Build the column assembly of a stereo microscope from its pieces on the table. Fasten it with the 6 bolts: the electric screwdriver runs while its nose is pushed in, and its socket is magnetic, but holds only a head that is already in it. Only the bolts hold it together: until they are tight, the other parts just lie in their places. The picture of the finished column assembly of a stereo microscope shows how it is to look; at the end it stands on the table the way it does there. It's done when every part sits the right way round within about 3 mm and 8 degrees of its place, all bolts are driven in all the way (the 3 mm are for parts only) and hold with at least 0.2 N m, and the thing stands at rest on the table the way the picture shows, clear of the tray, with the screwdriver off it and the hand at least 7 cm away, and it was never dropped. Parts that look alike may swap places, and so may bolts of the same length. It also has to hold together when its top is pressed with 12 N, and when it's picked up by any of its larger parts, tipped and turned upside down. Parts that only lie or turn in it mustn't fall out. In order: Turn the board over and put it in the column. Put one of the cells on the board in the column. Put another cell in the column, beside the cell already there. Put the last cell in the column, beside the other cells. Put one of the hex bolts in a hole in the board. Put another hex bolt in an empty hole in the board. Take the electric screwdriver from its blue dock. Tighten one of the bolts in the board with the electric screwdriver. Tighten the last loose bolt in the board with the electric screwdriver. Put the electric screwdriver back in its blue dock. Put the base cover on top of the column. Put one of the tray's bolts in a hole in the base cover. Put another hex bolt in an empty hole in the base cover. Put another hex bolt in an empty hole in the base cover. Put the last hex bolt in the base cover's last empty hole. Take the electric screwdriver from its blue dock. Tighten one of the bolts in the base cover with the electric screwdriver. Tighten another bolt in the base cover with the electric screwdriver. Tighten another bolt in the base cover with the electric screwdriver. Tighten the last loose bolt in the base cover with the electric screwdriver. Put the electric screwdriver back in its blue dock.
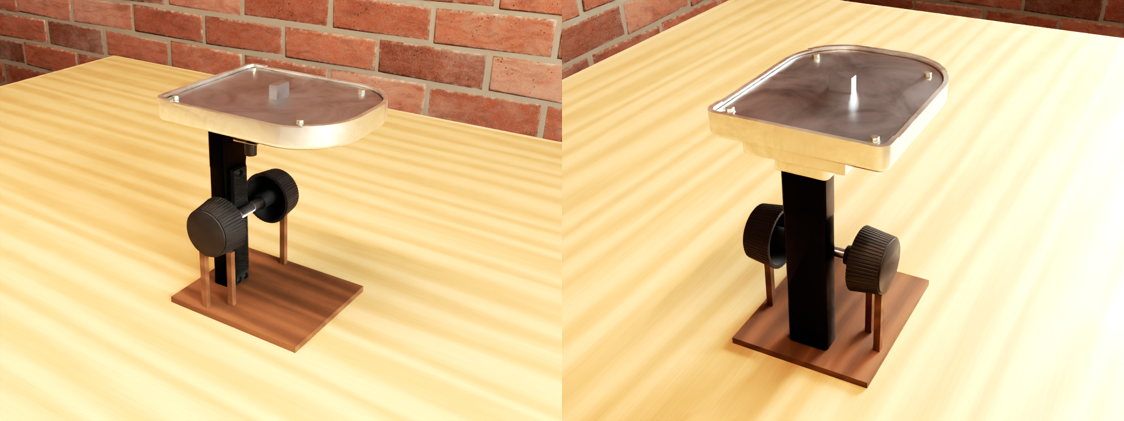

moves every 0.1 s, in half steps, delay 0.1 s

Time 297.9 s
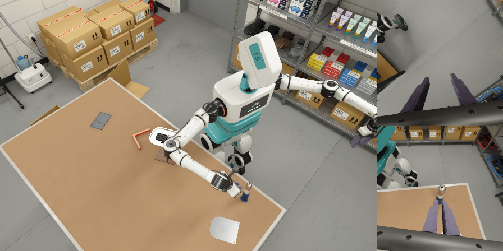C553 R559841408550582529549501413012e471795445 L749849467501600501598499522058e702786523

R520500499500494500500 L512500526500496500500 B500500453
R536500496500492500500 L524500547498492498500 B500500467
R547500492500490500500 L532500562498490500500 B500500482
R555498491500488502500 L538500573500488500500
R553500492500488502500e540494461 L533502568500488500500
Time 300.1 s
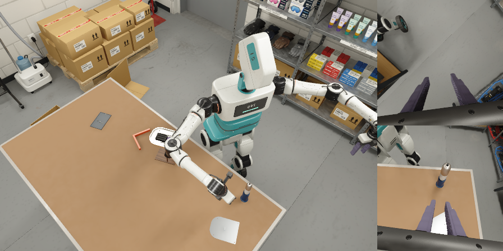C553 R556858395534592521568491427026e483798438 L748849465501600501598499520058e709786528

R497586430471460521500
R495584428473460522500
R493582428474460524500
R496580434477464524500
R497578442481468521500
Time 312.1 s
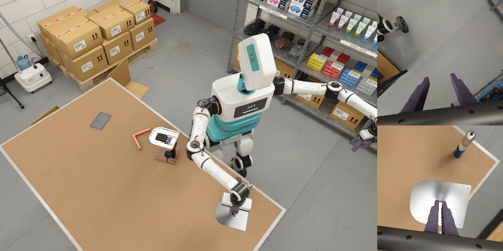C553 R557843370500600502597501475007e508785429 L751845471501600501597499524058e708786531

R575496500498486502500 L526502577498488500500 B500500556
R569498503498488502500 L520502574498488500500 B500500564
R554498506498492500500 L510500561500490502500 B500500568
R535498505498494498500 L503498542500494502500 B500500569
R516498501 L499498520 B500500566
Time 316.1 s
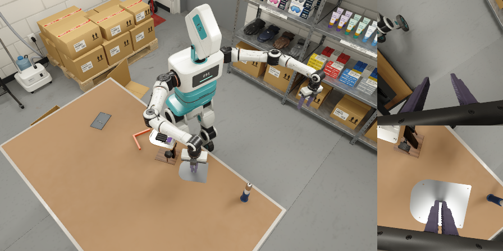C553 R497843432499600501598501479007e444786484 L686845541500600501596500528058e637786598

R470498503 L489498471 B500500429
R474498504502504500500 L490500475500504500500 B500500426
R481498505500504502500 L491500479500504500500 B500500423
R483498505500504502500 L491500481500504498500 B500500420
R485498504 L492498485 B500500418
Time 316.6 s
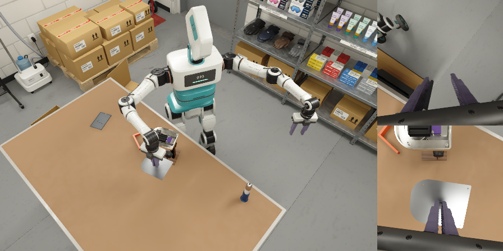C553 R449842442499600501588501452007e415787503 L661845492500600501600500500058e629786563

R488498504500502500500 L492498489500502498500 B500500417
R493498505 L495500493500502500500 B500500417
B500500418
R500498500 B500500419
R504498497 L502498502 B500500420
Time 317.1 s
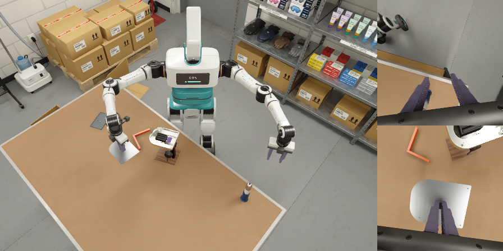C553 R400842469500600501567501426007e387787538 L617845447501600501594499467058e607786524

R506498497 L505498503 B500500422
R507500495500498500500 L511500504498498500500 B500500425
R509498491 L515500506 B500500429
R512498488500496500500 L517500507500496500500 B500500433
R514498484 L522500509500496500500 B500500437
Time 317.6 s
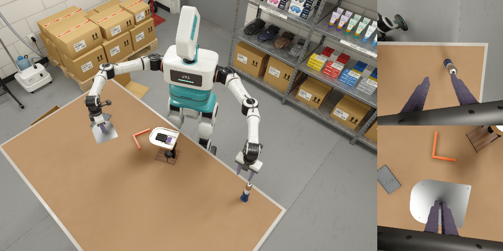C553 R366842506500600501543501410007e374787580 L568845422501600500581499441058e579786495

R513498482500496500500 L526500508500496500500 B500500443
R515498479500496500500 L530500509500496500500 B500500449
R516498475500496502500 L532500509500496500500 B500500455
R516498473500494502500 L536500509500494500500 B500500461
R516498471500494500500 L538500508500494502500 B500500468
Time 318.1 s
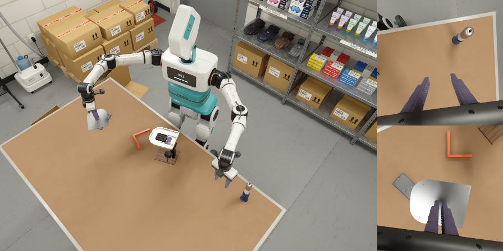C553 R354842528500600501529501404007e374786599 L541845415502600500571499430058e566786485

R515498469500494500500 L538500508500494502500 B500500475
R517498467500494500500 L540500508500494500500 B500500482
R519498465500494500500 L542502508500494500500 B500500489
R517498465500494500500 L544502507500494500500
R515498469500494502500 L541500506500494500500
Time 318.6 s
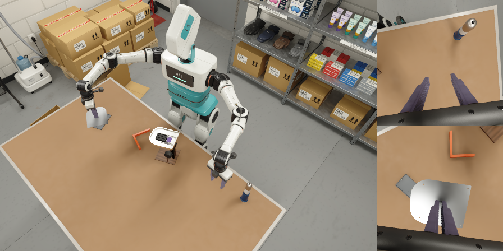C553 R353842529501600501528501404007e376786600 L539845414501600500570499429058e568786483

R512498476500496502500 L531498505500494500500
R508498487498498500500 L517498505
R503500493 L507500503
hold
hold
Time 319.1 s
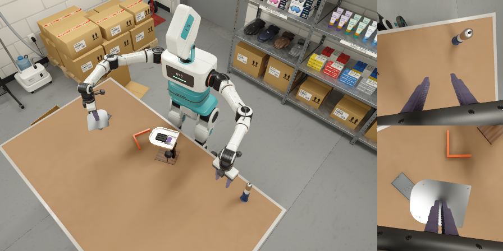C553 R355843524500600501531501405007e377786595 L545845415501600500573499431058e574786485

hold
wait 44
R504498499
R512498498500496500500
R526498498500494500500
R545500493500490500500
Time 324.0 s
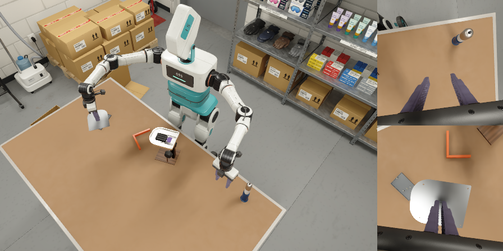C553 R356842524500600501532501405007e377786595 L545845415501600500573499431058e574787484

R565500488500484500500
R580500483500480500500
R590500482502476498500
R596500481502476498500
R600500480500476500500
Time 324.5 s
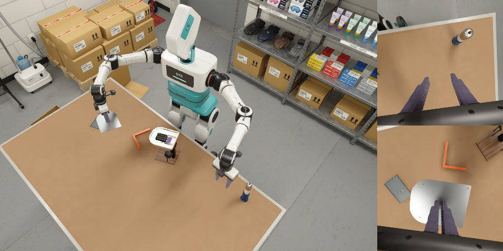C553 R377843519500600501549501413007e378786593 L545845415501600500573499431058e574787484

R602500480500476500500
R600500480500476498500
R598502480500476498500
R596502483500476500500
R596500483502476500500
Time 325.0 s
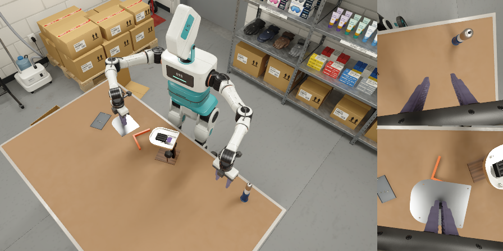C553 R405843514499600501567501426007e383786584 L545845415501600500573499431058e574787484

R596498481502476498500
R596498481500476498500
R596498481498476500500
R596500481500476500500
R596500481500476500500
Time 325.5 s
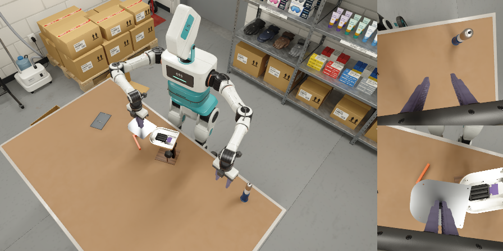C553 R428843509499600501581501442007e391785573 L545845415501600500573499431058e574787484

R594500481500476498500
R593502483500476498500
R585506485500478500500
R571510489500482500500
R551514490498488500500
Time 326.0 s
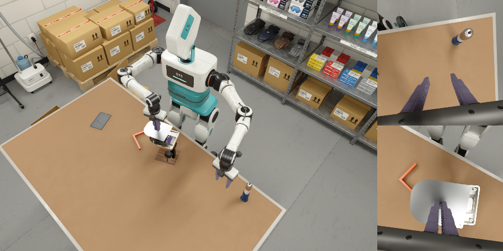C553 R456845504499600502593502463007e408785559 L545845415501600500573499431058e574787484

R531518493498492498500
R516516497
R506510499
R502504500
hold
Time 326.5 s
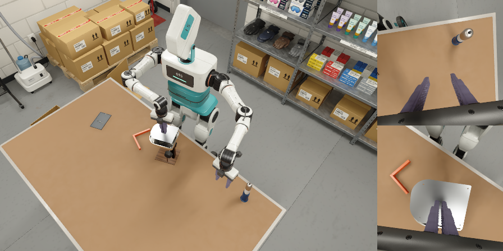C553 R462849502500600501595501468007e411787557 L545845415501600500573499431058e574787484

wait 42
R500500500
R499502496
R498504490
R497508484
R497512480
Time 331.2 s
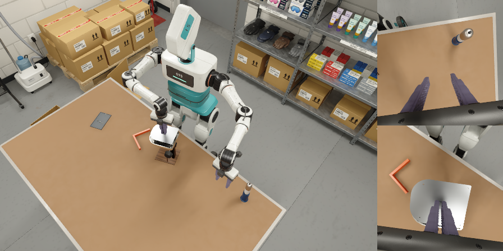C553 R462850501500600501595501468007e412788556 L545845415501600500573499431058e574787484

R497512482500498500500
R498508486
R499506492
R499506496
hold
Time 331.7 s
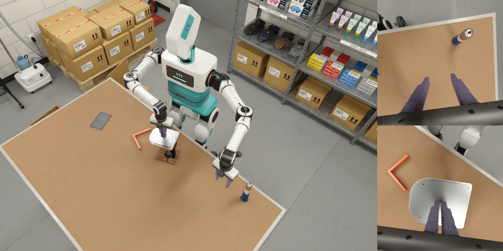C553 R461853497500600501595501468007e414789555 L545845415501600500573499431058e574787484

R500502500
hold
R498502500
hold
R502500498
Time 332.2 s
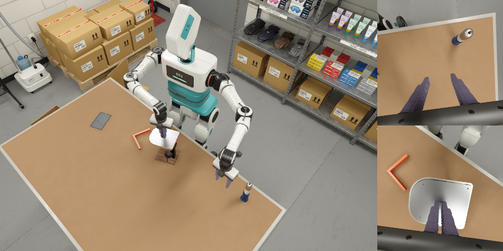C553 R461853497500600501595501468007e413790555 L545845415501600500573499431058e574787484

R504500499
R504500501
hold
R503502504
R501502504
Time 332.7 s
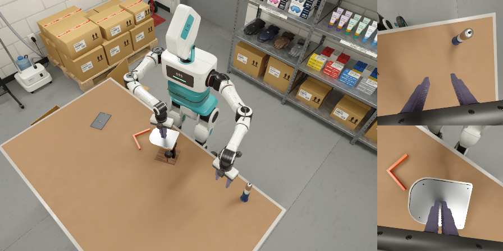C553 R461853497500600501595501468007e414790555 L545845415501600500573499431058e574787484

R499500504
R498500502
R496500501
R496500499
hold
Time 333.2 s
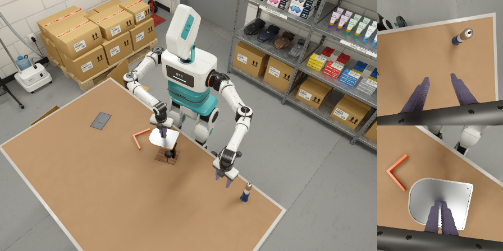C553 R461854498500600501595500468007e413790555 L545845415501600500573499431058e574787484

R499500496
hold
R502500500
hold
R500500502
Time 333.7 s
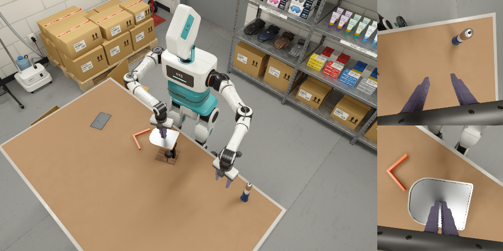C553 R461854497500600502595501468007e413790555 L545845415501600500573499431058e574787485

R500500502
hold
hold
hold
hold
R500500500
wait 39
R500500500500500500515
R500500500500500500511
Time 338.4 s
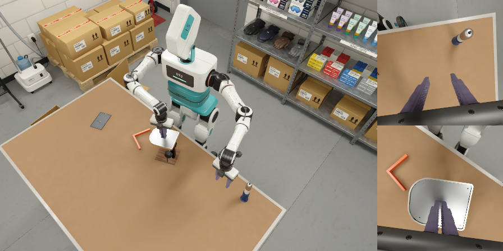C553 R461854498499600502595501468007e413790555 L545845415501600500573499431058e574787484

hold
hold
hold
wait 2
R500496500
R500490500
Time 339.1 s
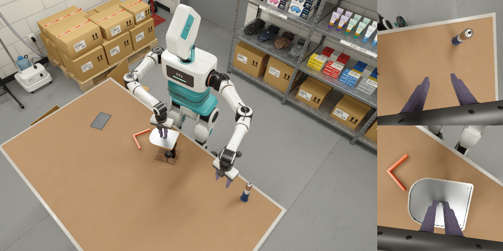C553 R461854498500600502595501468018e413790555 L545845415501600500573499431058e574787484

R498478502500502500500
R495470505500504500518
R481468511502508500500
R465470520502516502500
R442478531502526502500
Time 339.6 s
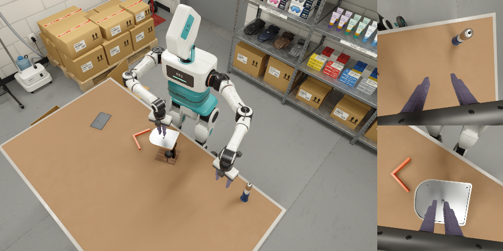C553 R457847500499600502592502462022e410786557 L545845415501600500573499431058e574787484

R425488540504534501500
R414498546505540503500
R411504549505542505500
R411512549505544505500
R412520546505544505500e448502555
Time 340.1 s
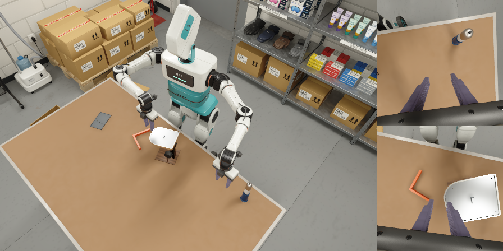C553 R434846512498600506572506431036e393786571 L545845415501600500573499431058e574787484

R414530546505542505500
R416534548505542505500
R416536548505542505500
R416536548505542505500
R416534548503544508500
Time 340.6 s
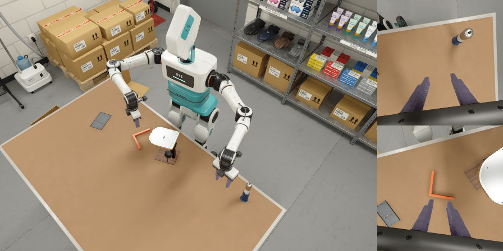C553 R411856526496599511538511408036e381789587 L545845415501600500573499431058e574787484

R418532547503544508500
R417532550503542508500
R417534550503542508500
R415536550504542510500
R413538550502542510500e486508551
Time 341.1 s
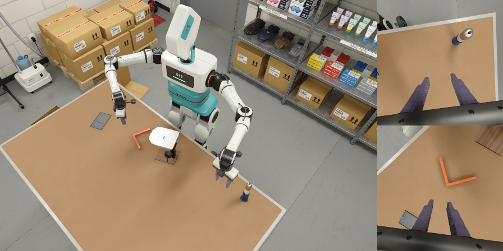C553 R390864538495599515501515401036e375793600 L545845415501600500573499431058e574787484

R414536548502542510500 Le502496500
R416532544502542510500e490508540
R416530546502542510500
R417538550502542510500
R416534548500542512500
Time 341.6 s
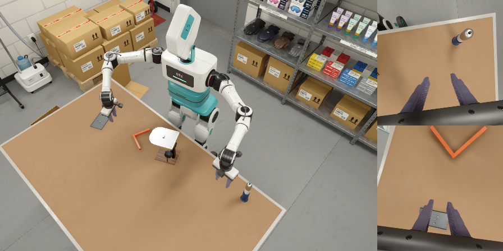C553 R365874553493598519457514411036e372796614 L545845415501600500573499431058e574786485

R417536552500542512500
R415536550500542512500
R414536548500542512500
R416536544500540512500
R418536543500540512500
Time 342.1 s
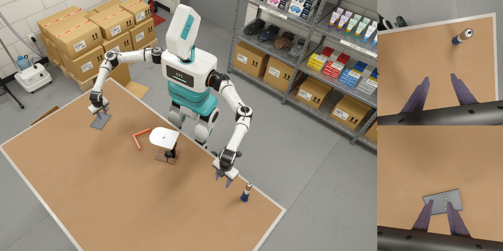C553 R344883565491597522427509432036e371799620 L545845415501600500573499431058e574786485

R427538538500536512500
R443540533500528510500
R461540524499518508500
R478538514499512506500
R490532504
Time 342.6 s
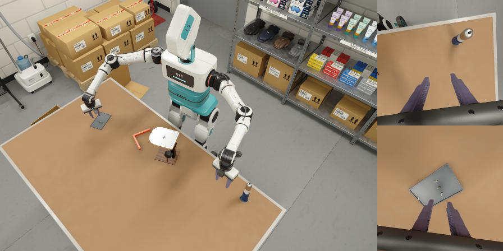C553 R328895574490596525410502455036e372805619 L545845415501600500573499431058e574786485

R496522501
R498510500
hold
hold
hold
R500500500
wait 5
R500502500500500500474
R500504500
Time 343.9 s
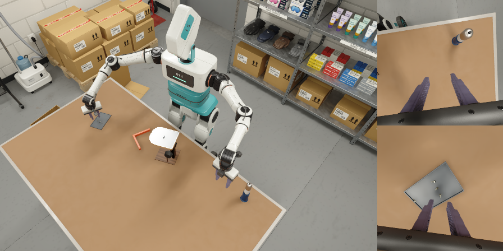C553 R328898574489596525410501456036e372806618 L545845415501600500573499431058e574786485

R500508500500498500500
R500512502
R500516502500496500500
R500518500e501500494
R502516500500498500500
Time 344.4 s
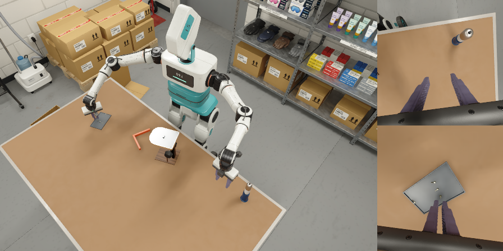C553 R328901575489596525411501454010e372807617 L545845415501600500573499431058e574786485

R500512498500498500500
R500510500
R500506500
R500504502
hold
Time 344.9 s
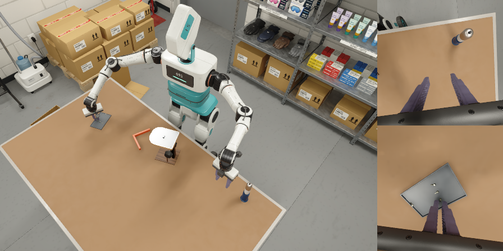C553 R328904575489596525412502453010e373808616 L545845415501600500573499431058e574786485

R500502500
hold
R500502500500500500503
R500502500500500500503
R500502500500500500497
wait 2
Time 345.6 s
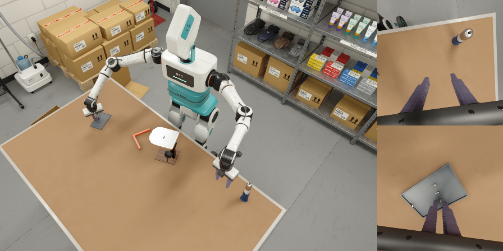C553 R328904575488596525412502453013e373808616 L546845415501600500573499431058e574786485

hold
hold
hold
R498502500500500500495
hold
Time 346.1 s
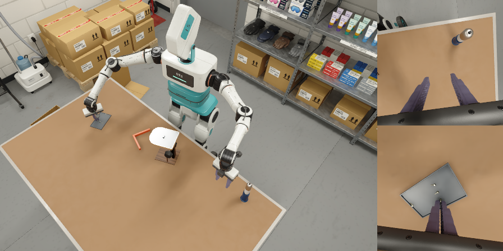C553 R328904575488596525412501453002e373808616 L545845415501600500573499431058e574786485

hold
hold
hold
hold
hold
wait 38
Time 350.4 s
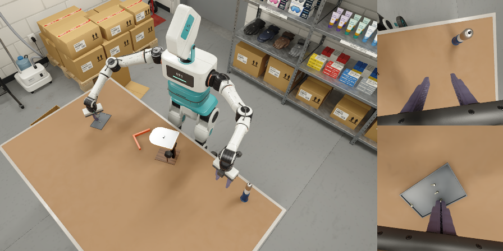C553 R328904575488596525412501453002e373808616 L545845415501600500573499431058e574786485

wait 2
R500498500 L494500503500502500460
R500492502 L485498510500504500460
R502484500 L473496521500506500460
R505474495500498498500 L456496531500510502500
R516468485499496494500 L440496542500514502500
R530466475496494488500 L429496550501518504460
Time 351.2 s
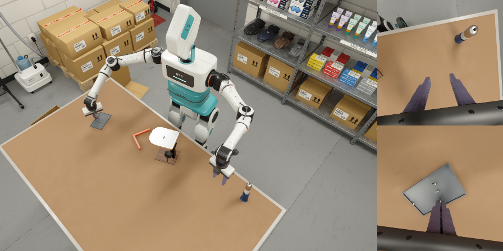C553 R329900574489596524412502452002e372806617 L538844421501600499568499427030e576786485

R547466464495490481500 L422496555503520504500
R563470452492486475500 L416496558503520504500
R574474442492482473500 L414494558500520502500
R579474439489482471500 L416496558500520502500
R583474438487482470500 L416496558503520504500
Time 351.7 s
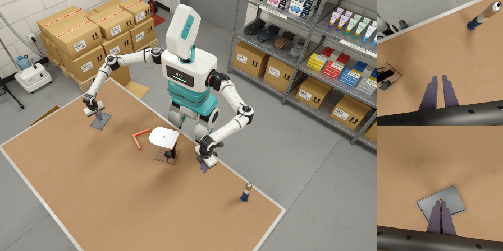C553 R344892561506598517421515441002e372804614 L516843436499600499553500415000e573786484

R581476438485482470500 L418496556503520504500
R579474437485482470500 L418494556501520504500
R577472437485482470500 L416494558501520504500
R579472437483482472500 L416494560501520504500e456488493
R581474438481482473500e506504475 L418494560500520502500
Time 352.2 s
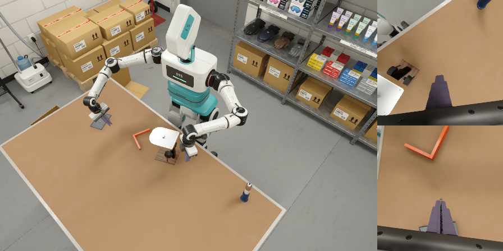C553 R366884544531595507438526425002e374806607 L493842452496600500536502407000e563784482

R581476438481482473500 L418494558500520502500
R579476437479484473500 L416494558501520504500
R579476437479484473500 L416496556499520504500
R579474439478484475500 L418494556499520504500
R581474437478486475500 L420494557501520504500
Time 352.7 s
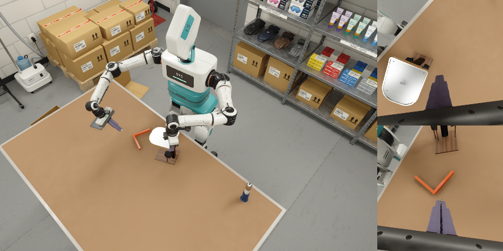C553 R389877527553584497459523412002e377809599 L470840468494600500518501402000e546782481

R581472437476486475500 L420496557501520504500
R577470435476486475500 L420502555499518504500
R573470438476488475500 L420508555498518502500
R570472442476488477500 L420518555498520502500
R561474450479490481500 L419526553499520504500
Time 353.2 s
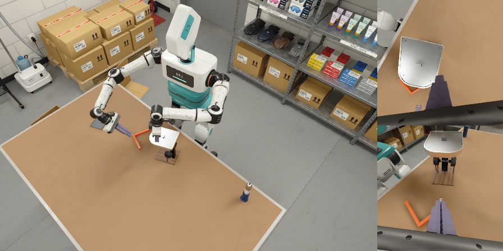C553 R410869509572568488475510404002e382814589 L448841484492600501499501400000e527783485

R548478460483494484500 L423530551499520504500
R532486475488498490500 L429534550499520504500
R518492487493498495500 L436536545499516504500
L449540534499512504500
L463540522498508502500
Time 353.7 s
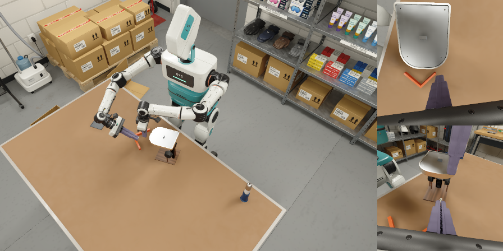C553 R419865501579559485480501402002e385816585 L429850497490599502482500402000e510788491

R500500500 L480536513498506502500
L489526508
L496518503
L498512500
hold
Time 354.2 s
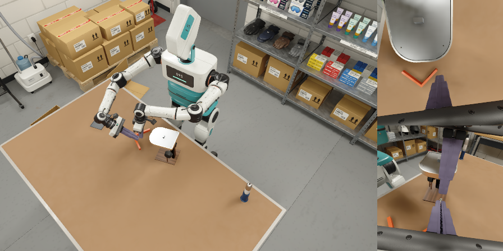C553 R420865501579559485480501402002e385816585 L425858500489599501479499402000e508791492

hold
hold
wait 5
L498502500
L496502501
L494504503
